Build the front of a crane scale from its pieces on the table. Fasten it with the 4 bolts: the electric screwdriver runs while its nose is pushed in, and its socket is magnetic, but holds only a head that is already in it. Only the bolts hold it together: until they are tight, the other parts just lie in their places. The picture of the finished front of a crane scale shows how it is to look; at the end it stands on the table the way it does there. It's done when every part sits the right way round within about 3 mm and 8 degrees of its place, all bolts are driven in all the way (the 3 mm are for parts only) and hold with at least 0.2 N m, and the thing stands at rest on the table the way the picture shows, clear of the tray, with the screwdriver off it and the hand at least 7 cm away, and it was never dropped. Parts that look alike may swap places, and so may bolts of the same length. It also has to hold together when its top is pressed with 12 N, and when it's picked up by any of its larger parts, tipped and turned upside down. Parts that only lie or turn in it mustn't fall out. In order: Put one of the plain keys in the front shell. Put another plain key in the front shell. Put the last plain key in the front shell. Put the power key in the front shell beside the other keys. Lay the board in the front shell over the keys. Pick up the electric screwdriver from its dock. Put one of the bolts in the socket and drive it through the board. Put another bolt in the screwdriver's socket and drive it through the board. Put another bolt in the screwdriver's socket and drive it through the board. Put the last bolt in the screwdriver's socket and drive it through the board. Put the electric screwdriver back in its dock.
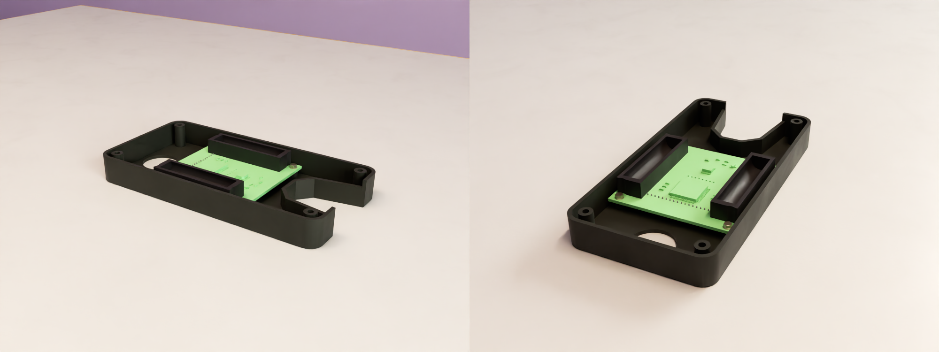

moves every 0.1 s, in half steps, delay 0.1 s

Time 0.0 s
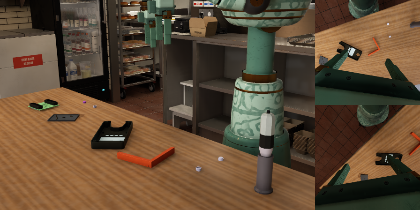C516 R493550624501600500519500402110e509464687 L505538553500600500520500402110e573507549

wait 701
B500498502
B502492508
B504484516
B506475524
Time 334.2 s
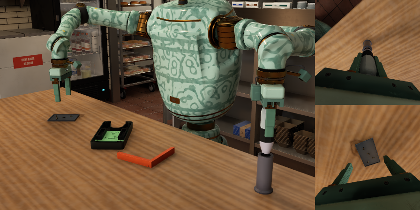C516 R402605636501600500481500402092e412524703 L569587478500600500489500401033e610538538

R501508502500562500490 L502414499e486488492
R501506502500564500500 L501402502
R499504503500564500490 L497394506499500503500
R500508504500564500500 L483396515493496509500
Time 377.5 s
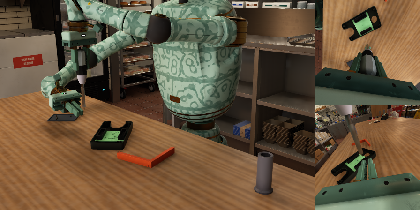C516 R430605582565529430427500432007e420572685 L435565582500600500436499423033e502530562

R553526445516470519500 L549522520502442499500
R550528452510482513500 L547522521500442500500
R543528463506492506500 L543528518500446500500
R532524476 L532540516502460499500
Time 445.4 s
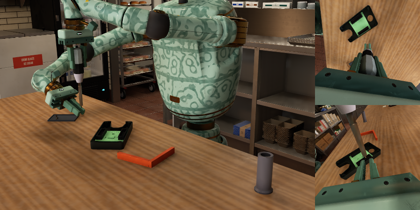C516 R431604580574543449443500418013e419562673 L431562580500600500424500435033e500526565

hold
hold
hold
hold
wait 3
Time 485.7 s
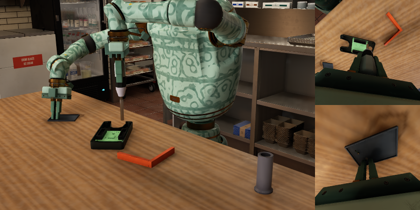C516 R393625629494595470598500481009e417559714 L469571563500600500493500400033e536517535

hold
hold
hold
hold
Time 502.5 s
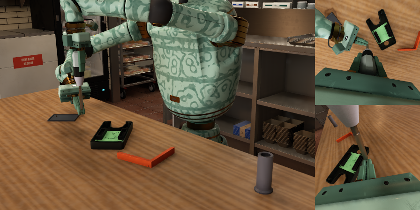C516 R432604581537551423410500457001e415561695 L431565581500600500565500424033e503516566

L502502499500508500500
L502500499498526501500
L503500501498544501500
L503500501500552500500
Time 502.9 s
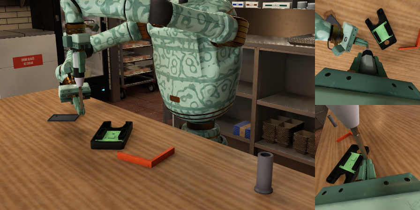C516 R432604581537552423410501457001e415561695 L431566580499600500559500419033e503516565

L501500502500552500500
R500496500497500499500 L501500502500552500500
L502500503500554500500
L501500502500554500500
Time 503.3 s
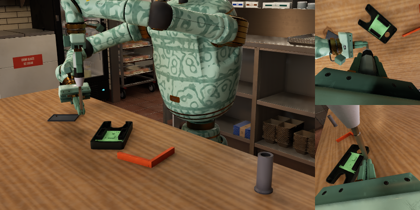C516 R432604581537551423410500457001e415561695 L431566580499600500524500403033e502519564

L502500499500552500500
L502500499500552500500
L502498499500552500500
L501498502500552500500
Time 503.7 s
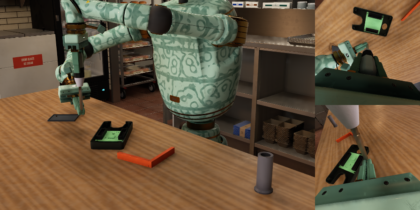C516 R432604581537551422410500457002e415562695 L431566581499600501484500401033e502522564

L501498502500552500500
R501496502 L501498502500552500500
L503500501500552500500
L503500501500552500500
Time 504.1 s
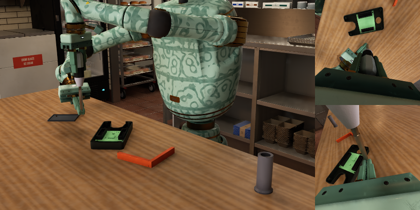C516 R432604581537551422410500457002e415561695 L431566581500600501448500415033e501525564

L500500500500546500500
L500500500500526500500
L501498502500508500500
hold
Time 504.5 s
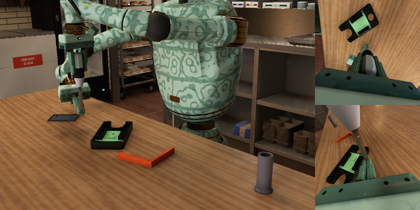C516 R432604581537551422410500457002e415562695 L431566581500600501425500434033e501527564

L503498501
hold
R503498501500500500515
R503498501500500500511
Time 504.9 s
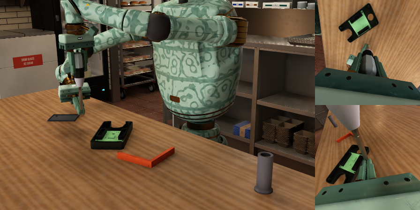C516 R432604581537551422410500457002e415562695 L432566581500600501424500435033e501527564

hold
L501496502
hold
hold
hold
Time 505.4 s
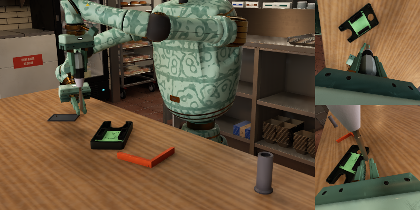C516 R432604581537551422410500457013e415562695 L432566581500600501424500435033e501528564

L503494501
L503492501
L502488499
L500484500
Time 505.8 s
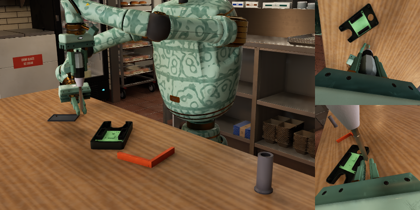C516 R432604581537551422410500457013e415562695 L432566581500600501424500435033e501527564

L501480502
L502480503
L503486501
L503492501
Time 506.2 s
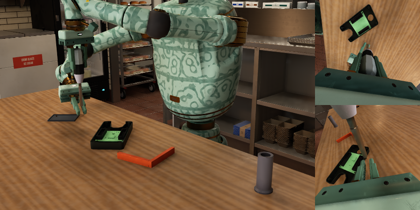C516 R432604581537551422410500457013e415562695 L432563581500600501424500435033e501525565

hold
L501496502
hold
hold
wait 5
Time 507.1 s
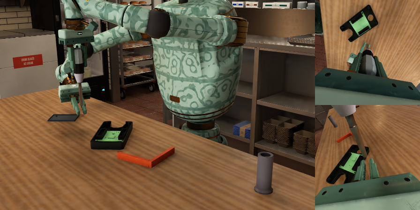C516 R432604581537551422410500457013e415562695 L432562581500600501424500435033e501525565

hold
hold
hold
hold
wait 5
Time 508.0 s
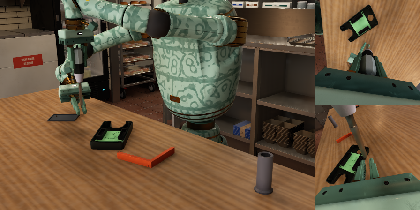C516 R432604581537551422410500457013e415562695 L432562581500600501424500435033e501525565

hold
hold
hold
hold
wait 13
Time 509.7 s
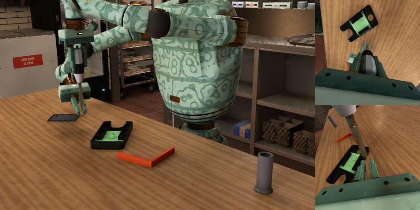C516 R432604581537551422410500457013e415562695 L432562581500600501424500435033e501525565

hold
hold
hold
hold
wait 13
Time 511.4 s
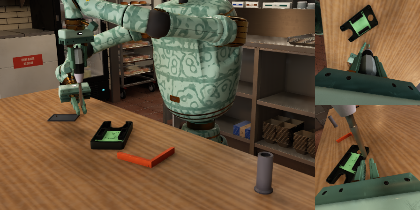C516 R432604581537551422410500457013e415562695 L432562581500600501424500435033e501525565

R495500512 L515498502500492500500
R493502523500500500497 L534502506500482500500
R511510519504492502507 L560508507500468500500
R539516507508484505500 L580514509500456500500
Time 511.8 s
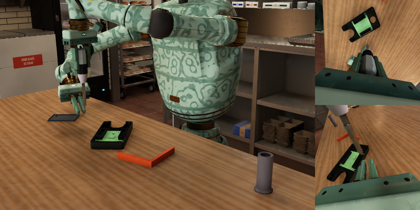C516 R431605584537551423410500457009e415562697 L436563582499600500430500428033e503525561

R565520485509478507500 L596522508502448499500
R581524468509474507490 L605526512501444497500
R583526460510474506500 L607526511501442497500e567488444
R576526460509478507500 L602524512501442497500
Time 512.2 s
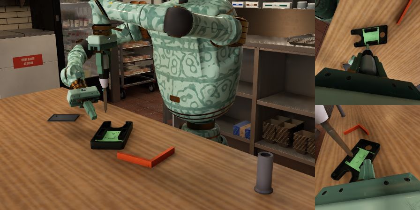C516 R445610580547557433418500442000e416562690 L456569583498600499462499407033e516523547

R562528463505486504500 L581532510502454499500
R546532468503494501500 L551542512502468499500
R531526470 L525544511501484497500
R525520476 L511538507501494497500
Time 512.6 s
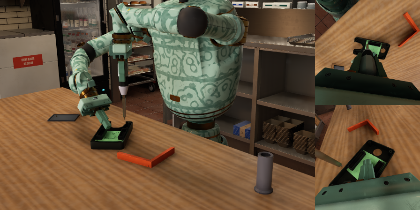C516 R457616572552561440424501435000e419564676 L470577585499600500491500400033e526522539

R517510485 L505522504
L503506501
hold
R501498502
